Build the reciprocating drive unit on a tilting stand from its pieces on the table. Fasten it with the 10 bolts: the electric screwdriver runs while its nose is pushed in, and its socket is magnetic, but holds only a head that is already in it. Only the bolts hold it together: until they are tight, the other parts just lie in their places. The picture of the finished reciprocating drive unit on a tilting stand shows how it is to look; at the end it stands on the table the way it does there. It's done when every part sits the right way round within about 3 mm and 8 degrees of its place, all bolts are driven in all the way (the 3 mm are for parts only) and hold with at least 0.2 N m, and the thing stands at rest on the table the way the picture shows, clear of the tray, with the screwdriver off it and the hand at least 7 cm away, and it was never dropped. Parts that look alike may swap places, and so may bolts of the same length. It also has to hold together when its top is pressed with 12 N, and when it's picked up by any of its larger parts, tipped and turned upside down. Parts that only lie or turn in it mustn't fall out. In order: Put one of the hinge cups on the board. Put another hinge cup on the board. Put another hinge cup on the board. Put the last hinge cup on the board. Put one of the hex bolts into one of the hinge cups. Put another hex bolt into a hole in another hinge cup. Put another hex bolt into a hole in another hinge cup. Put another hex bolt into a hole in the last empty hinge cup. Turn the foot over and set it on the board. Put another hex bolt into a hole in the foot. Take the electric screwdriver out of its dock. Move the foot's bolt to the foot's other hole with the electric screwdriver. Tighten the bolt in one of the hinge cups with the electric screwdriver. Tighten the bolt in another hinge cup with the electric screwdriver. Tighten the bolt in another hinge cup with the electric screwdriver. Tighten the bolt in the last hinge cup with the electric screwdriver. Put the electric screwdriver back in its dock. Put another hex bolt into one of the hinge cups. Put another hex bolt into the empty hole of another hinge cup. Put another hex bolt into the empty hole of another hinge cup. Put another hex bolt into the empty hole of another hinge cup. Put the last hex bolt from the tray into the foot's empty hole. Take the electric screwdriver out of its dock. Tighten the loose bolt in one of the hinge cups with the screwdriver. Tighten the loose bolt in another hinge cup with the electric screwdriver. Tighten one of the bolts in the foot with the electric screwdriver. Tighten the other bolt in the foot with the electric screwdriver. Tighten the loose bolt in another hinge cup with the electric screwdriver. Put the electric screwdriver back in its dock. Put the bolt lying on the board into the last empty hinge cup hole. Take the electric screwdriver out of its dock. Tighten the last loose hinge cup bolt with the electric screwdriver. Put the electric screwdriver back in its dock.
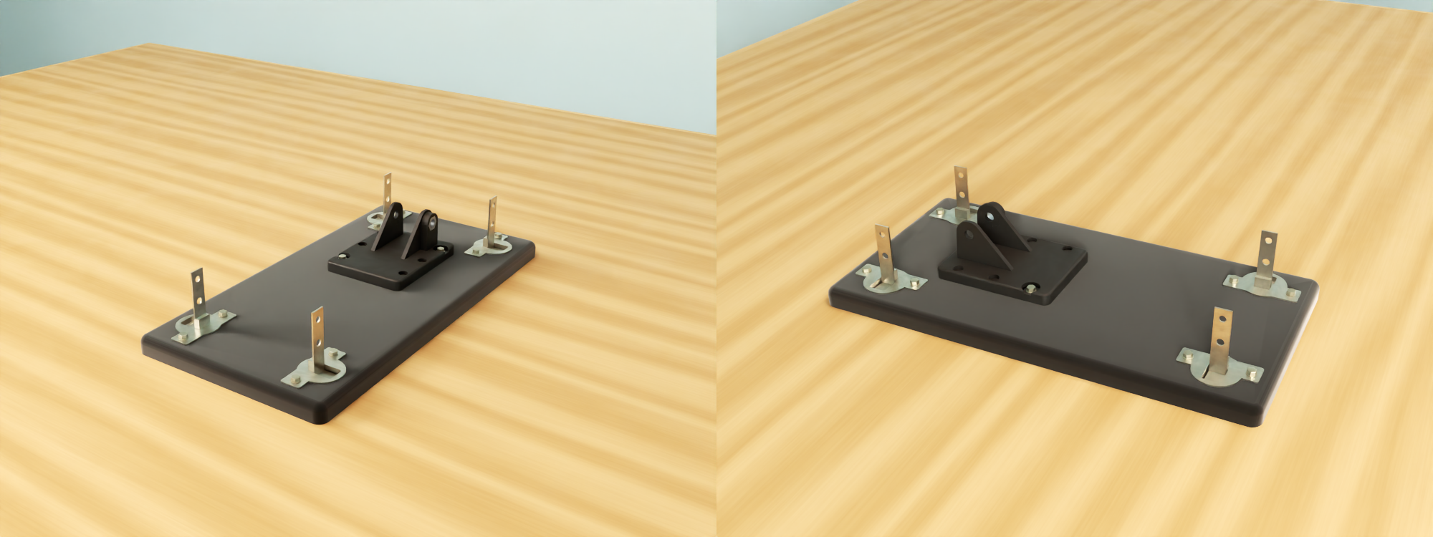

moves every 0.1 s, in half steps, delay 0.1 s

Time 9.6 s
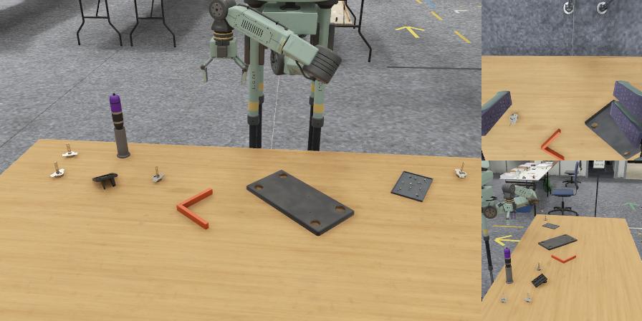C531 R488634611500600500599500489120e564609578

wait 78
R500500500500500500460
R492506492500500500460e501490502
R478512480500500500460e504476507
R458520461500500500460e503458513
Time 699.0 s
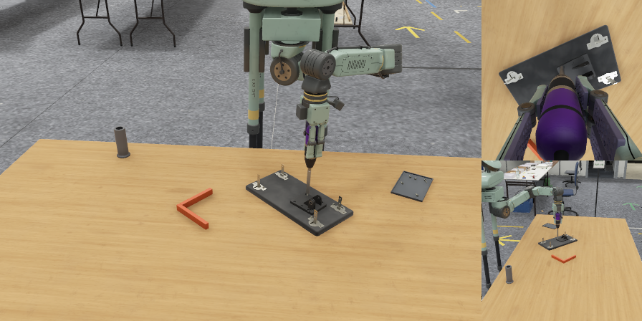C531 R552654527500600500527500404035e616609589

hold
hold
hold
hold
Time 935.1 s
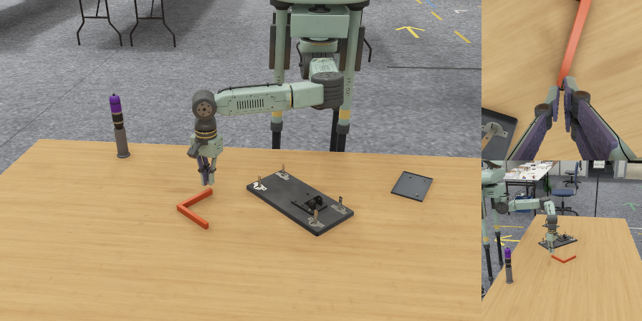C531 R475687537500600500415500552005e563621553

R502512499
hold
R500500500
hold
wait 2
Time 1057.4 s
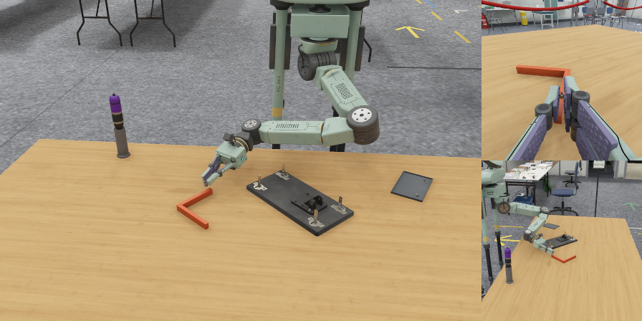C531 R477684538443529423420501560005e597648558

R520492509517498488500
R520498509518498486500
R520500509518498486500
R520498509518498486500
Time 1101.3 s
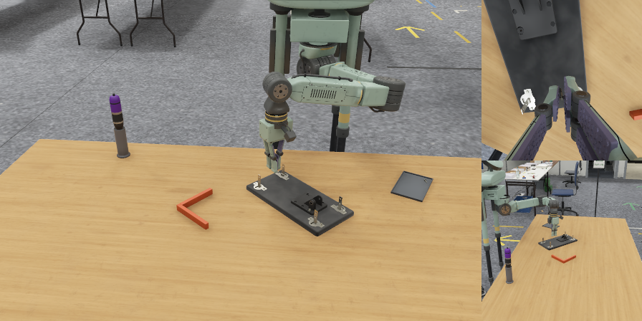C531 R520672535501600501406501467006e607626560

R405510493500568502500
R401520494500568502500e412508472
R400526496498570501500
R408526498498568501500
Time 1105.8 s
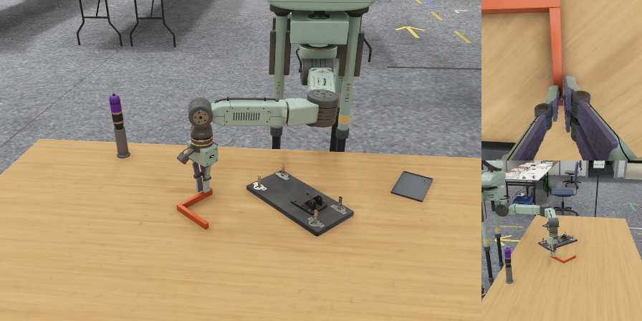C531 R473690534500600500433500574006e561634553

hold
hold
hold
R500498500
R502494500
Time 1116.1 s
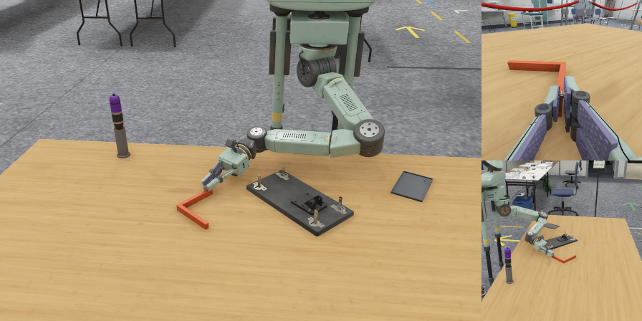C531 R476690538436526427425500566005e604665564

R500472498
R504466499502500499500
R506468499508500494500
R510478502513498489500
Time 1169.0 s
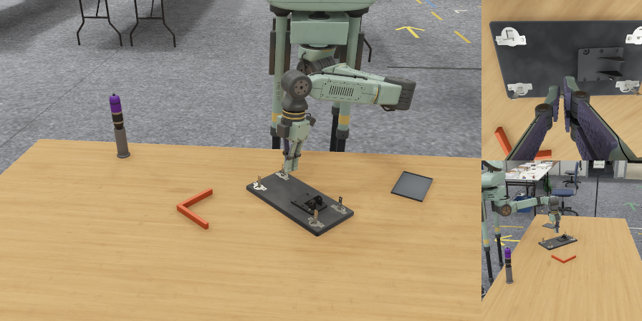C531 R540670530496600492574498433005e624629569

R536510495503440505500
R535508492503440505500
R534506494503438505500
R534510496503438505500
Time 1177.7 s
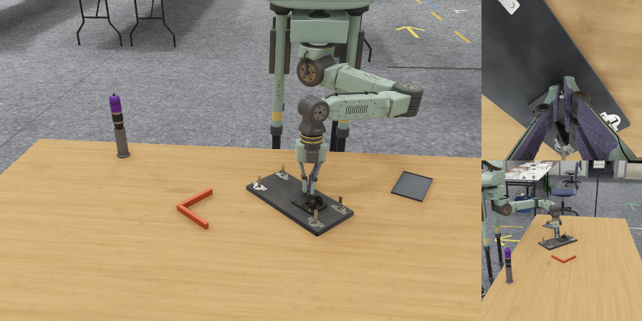C531 R552687528499600492600501500005e632637576

R502502499
hold
R500502498
hold
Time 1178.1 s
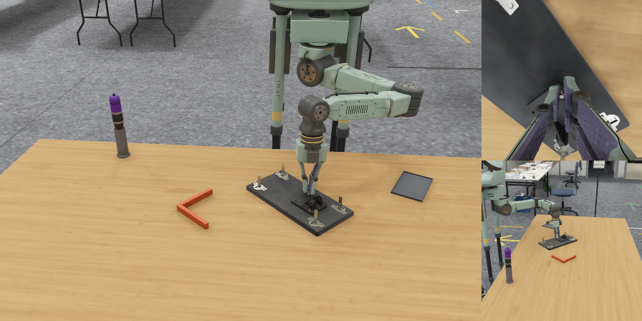C531 R552687528499600492600501500005e632637576

hold
R498504500
hold
R500504500
hold
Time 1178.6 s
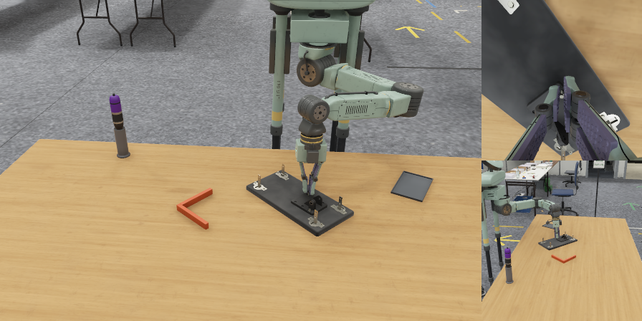C531 R552687528500600492600500500005e631637575

hold
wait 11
R501502502
hold
R504502501
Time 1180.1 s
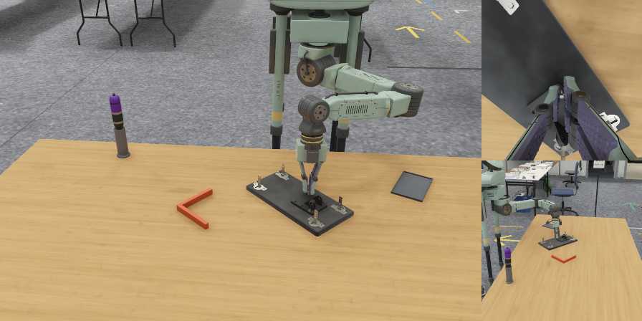C531 R552687528500600492600500500005e632637576

hold
hold
R500500498
hold
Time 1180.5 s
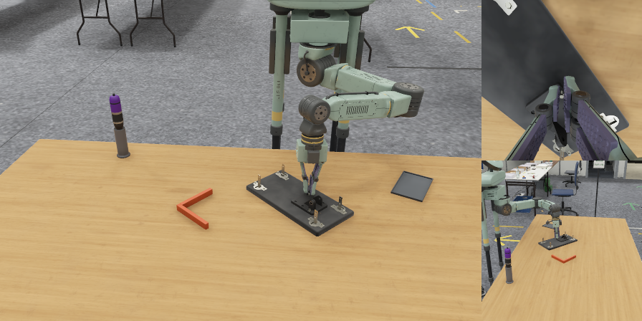C531 R553687528500600492600500500005e632637576

R499502498
hold
R498500500
R498498500
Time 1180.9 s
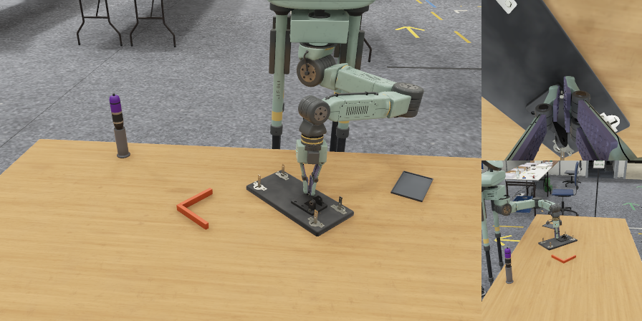C531 R552688528500600492600500500005e632637576

hold
R498500501
hold
hold
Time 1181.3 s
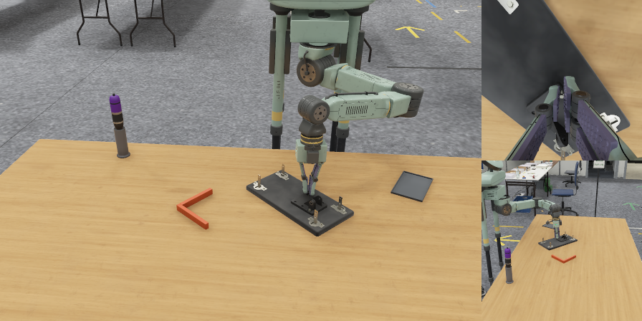C531 R552688528500600492600500500005e631637575

R501500502
hold
hold
R502502500
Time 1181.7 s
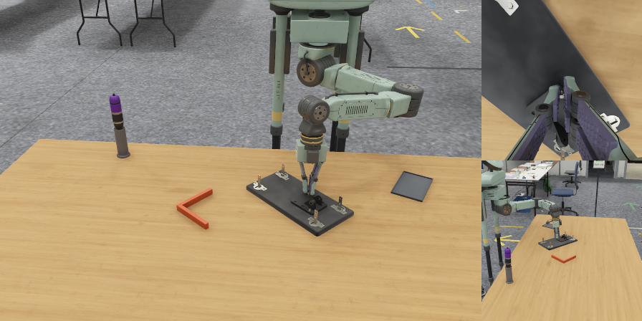C531 R552687528499600492600501500005e632637576

hold
R500502498
hold
hold
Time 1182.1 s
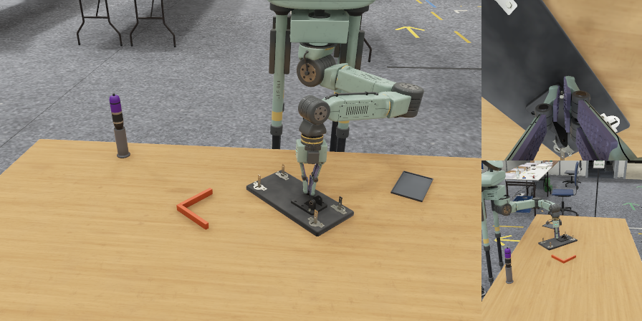C531 R552688528500600492600500500005e632637576

hold
hold
hold
hold
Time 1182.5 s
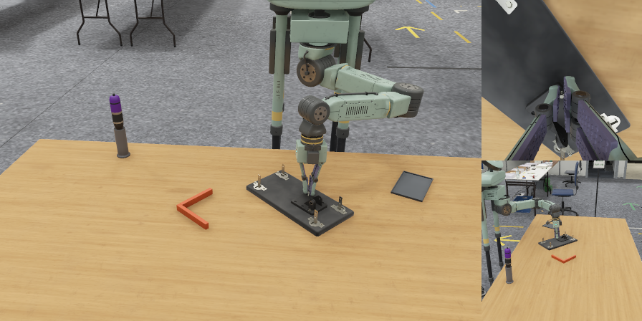C531 R552688528500600492600500500005e632637576

hold
hold
hold
hold
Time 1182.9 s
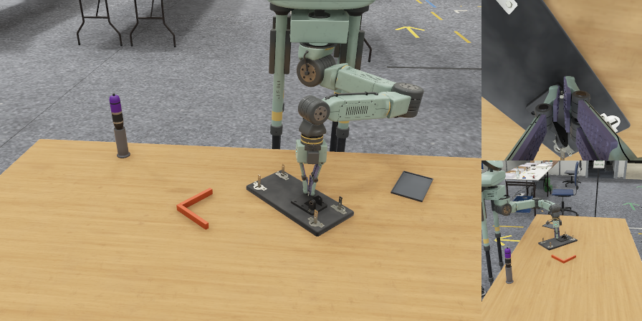C531 R552688528500600492600500500005e632637576

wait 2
R500502500
hold
R500504502
hold
R500502500
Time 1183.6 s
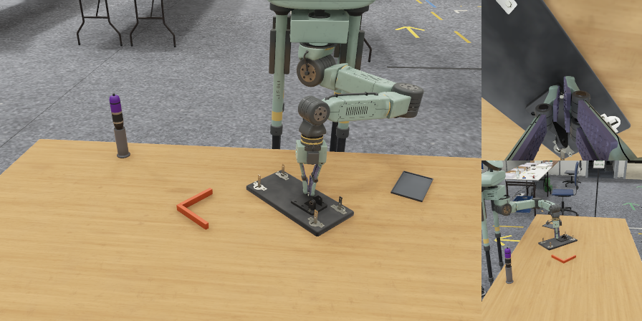C531 R552688528500600492600500500005e632638576

R500502500
hold
R498502500
R498502500
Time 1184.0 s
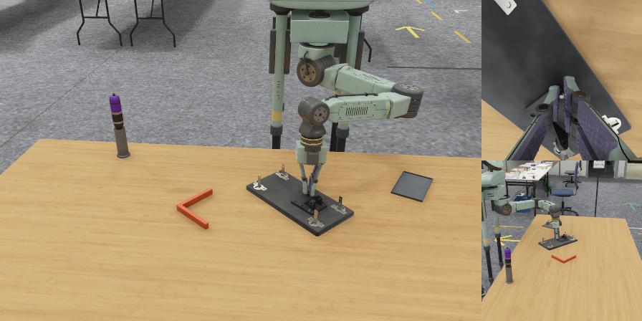C531 R552689528500600492600500500005e632638576

hold
hold
hold
hold
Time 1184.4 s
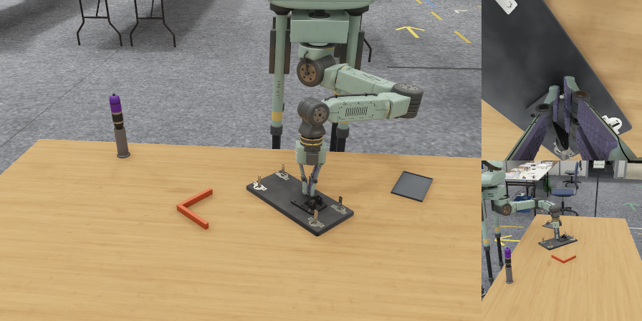C531 R552689528500600492600500500005e632638576

hold
hold
hold
hold
hold
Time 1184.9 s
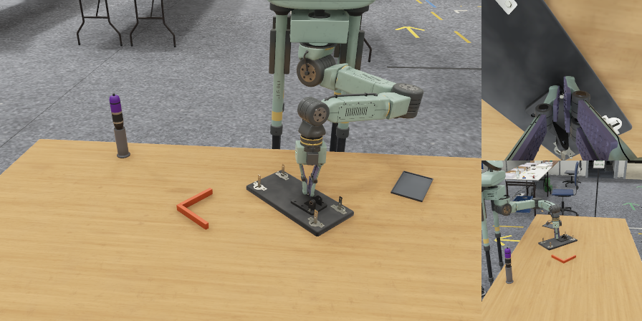C531 R552689528500600492600500500005e632638576

hold
hold
hold
hold
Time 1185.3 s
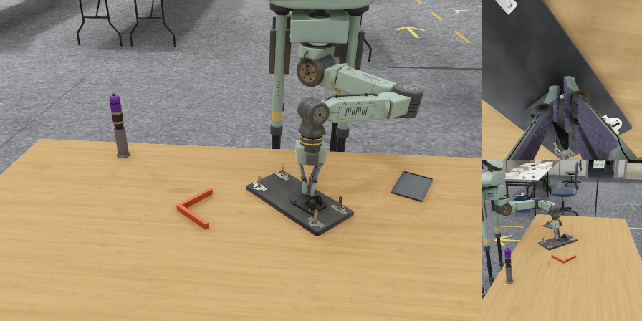C531 R552689528500600492600500500005e632638576

hold
hold
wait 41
R500500500
R498498500
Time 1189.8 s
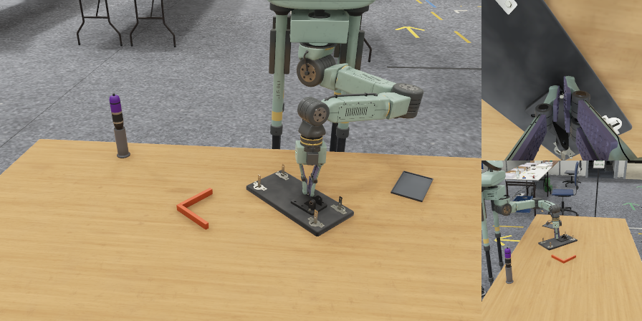C531 R552689528500600492600500500005e632638576

hold
R500502500
R502500499
hold
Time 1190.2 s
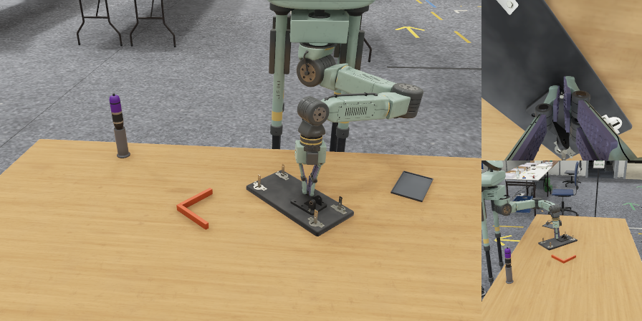C531 R552688528499600492600501500005e632638576

R502500499
R502500500
R502500500
R502500500
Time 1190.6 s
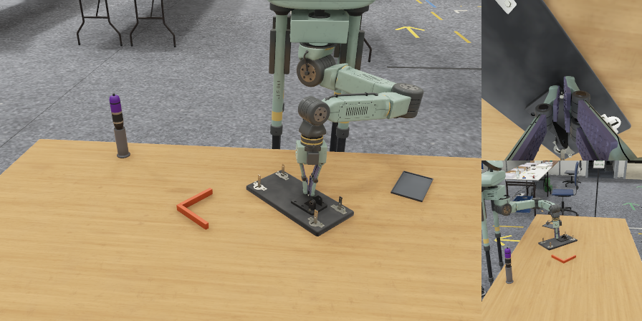C531 R552688528499600492600501500005e632638576

hold
R502502500
hold
R502502500
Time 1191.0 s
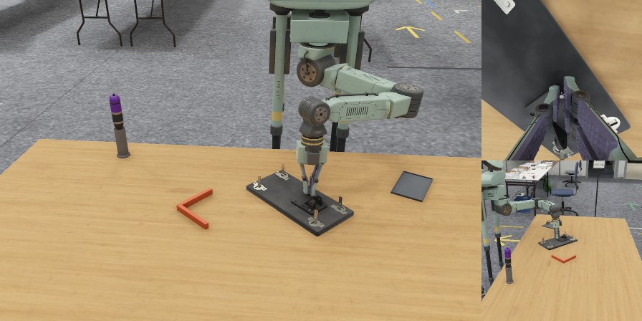C531 R553689528500600492600500500005e632638576

R500502500
hold
hold
hold
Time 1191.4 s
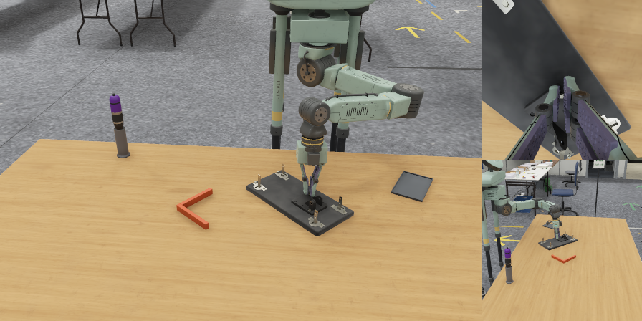C531 R553689528500600492600500500005e632638576

hold
hold
hold
hold
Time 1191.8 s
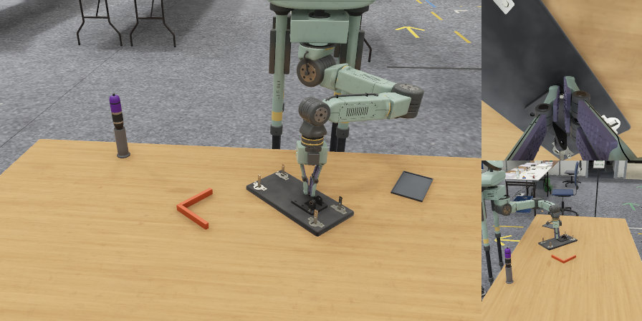C531 R553689528500600492600500500005e632638576

hold
hold
hold
hold
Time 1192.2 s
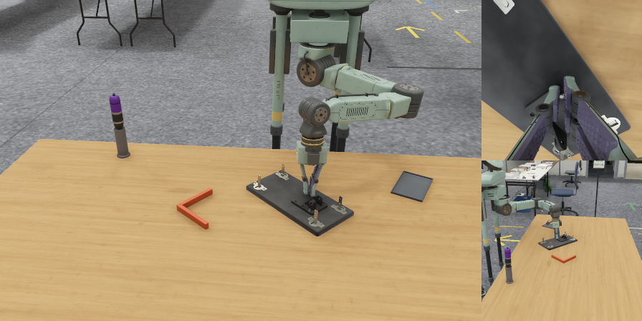C531 R553689528500600492600500500005e632638576

hold
hold
hold
hold
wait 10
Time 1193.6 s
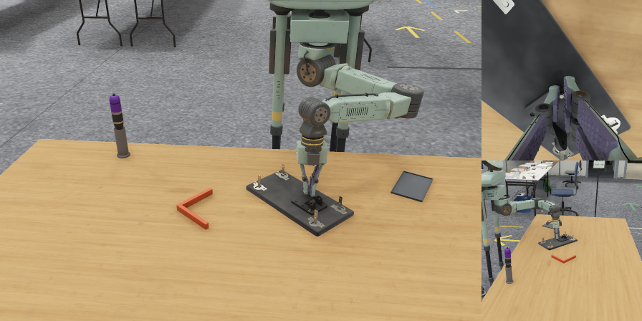C531 R553689528500600492600500500005e632638576

hold
hold
hold
hold
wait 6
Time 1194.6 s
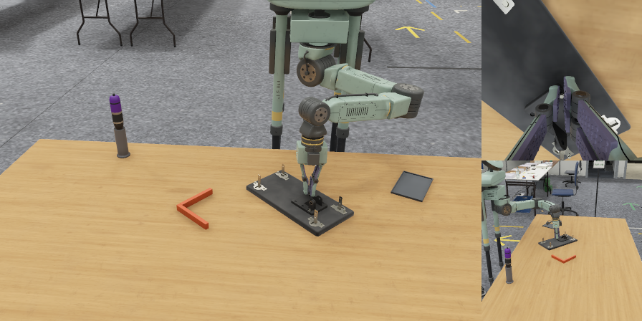C531 R553689528500600492600500500005e632638576

hold
hold
hold
hold
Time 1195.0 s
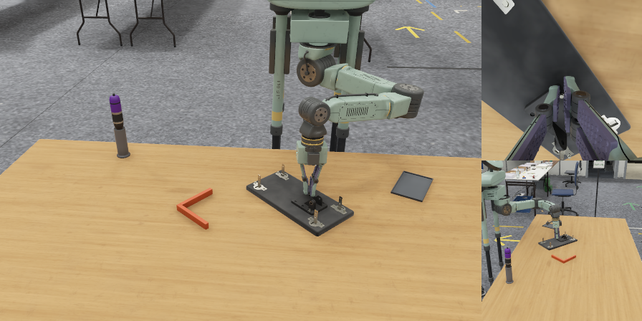C531 R553689528500600492600500500005e632638576

hold
hold
hold
hold
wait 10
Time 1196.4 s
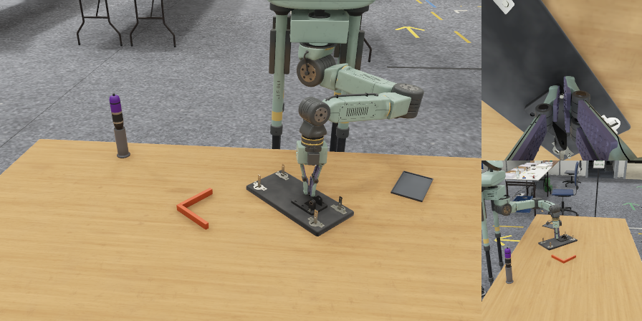C531 R553689528500600492600500500005e632638576

hold
hold
hold
hold
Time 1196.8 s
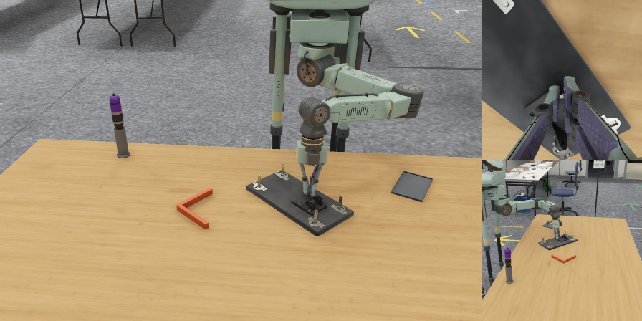C531 R553689528500600492600500500005e632638576

hold
hold
hold
hold
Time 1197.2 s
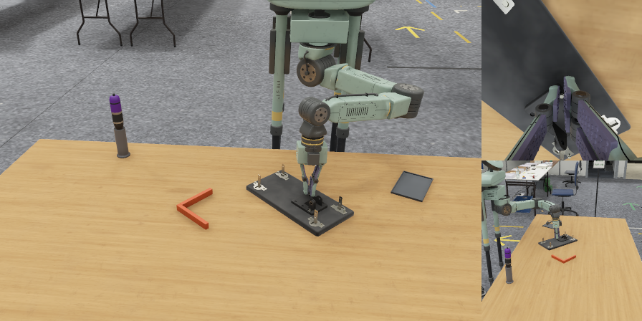C531 R553689528500600492600500500005e632638576

hold
R500500500500500500514
R500500500500500500504
hold
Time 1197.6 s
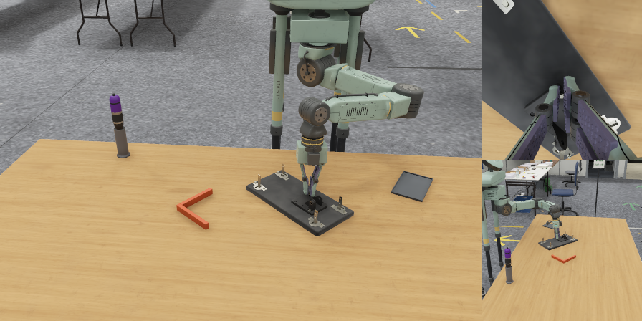C531 R553689528500600492600500500008e632638576

R500498500
R500490500
R500474500
R500458500
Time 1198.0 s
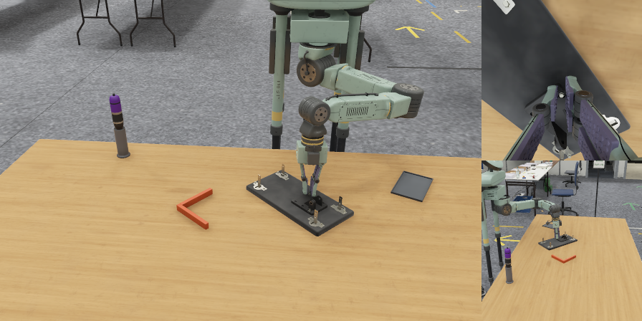C531 R553688528499600492600501500010e632637576

R500440500e497462497
R500424500
R500414500
R498422500e494436501
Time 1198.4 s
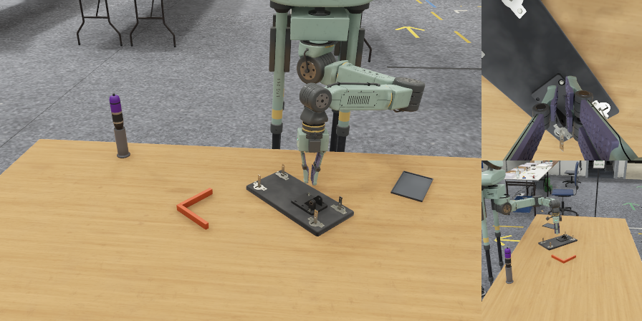C531 R553674528499600492600501500010e631630575

R499428498e493424504
R500446500
R500470500
hold
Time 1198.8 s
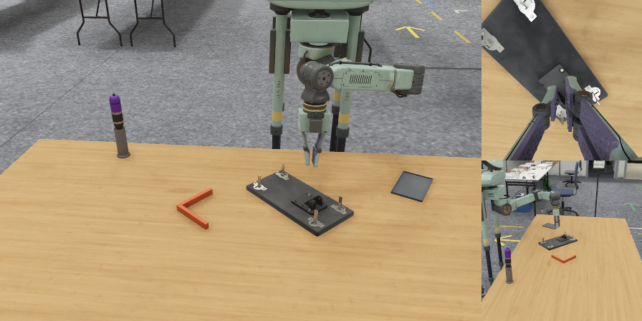C531 R553661528500600492600500500010e630619576

R500500498
hold
R500500500
hold
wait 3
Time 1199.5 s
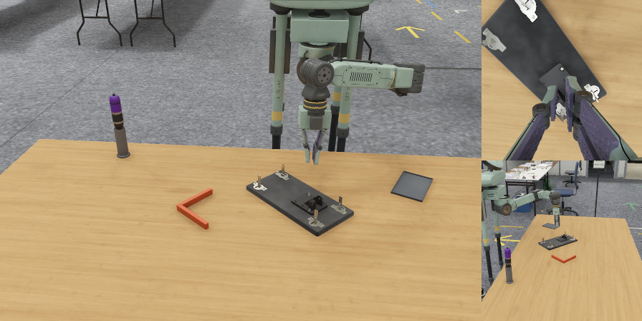C531 R553661528500600492600500500010e630619576

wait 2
B501495500
B502487500
B502479501
B503471501
B504466501
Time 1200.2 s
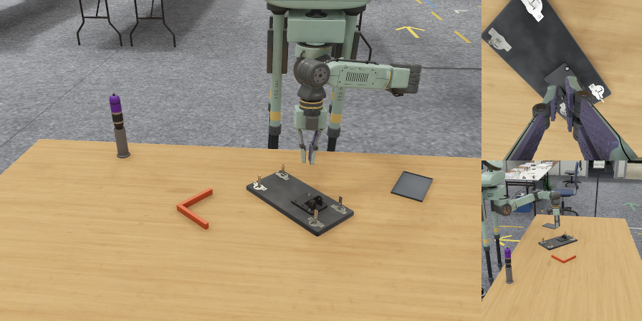C531 R547661528499600492600501500010e623619576

B505462501
B505460501
B505461501
B504463501
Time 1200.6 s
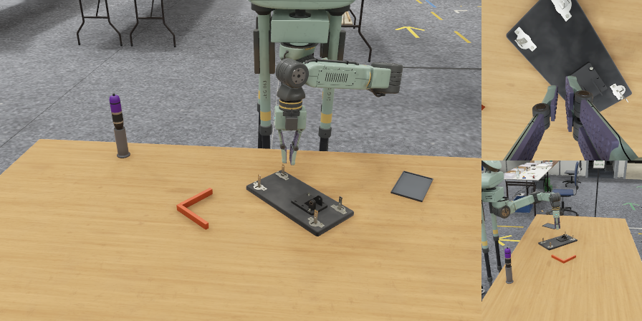C531 R530661527500600492600500500010e607619576

B504467501
B503474500
B502482500
B501491500
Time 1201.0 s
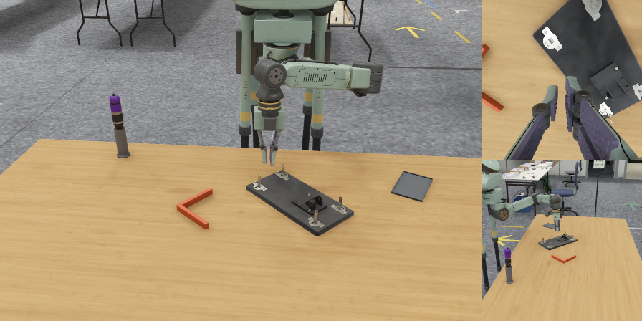C531 R519661527500600492600500500010e596619575

hold
hold
hold
hold
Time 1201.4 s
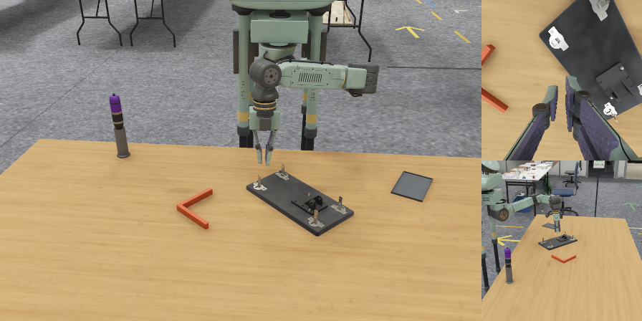C531 R518661527500600492600500501010e595619575

hold
hold
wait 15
R500500500500500500540
R488496507500500500540
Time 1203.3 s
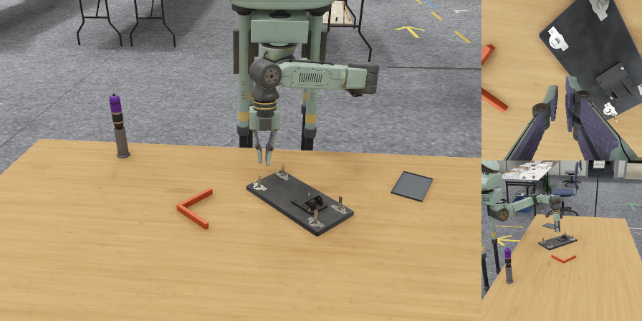C531 R518661527500600492600500500012e595619575

R471492518500500500540
R447486532500500500537
R428480542502500500500
R411476550e447470466
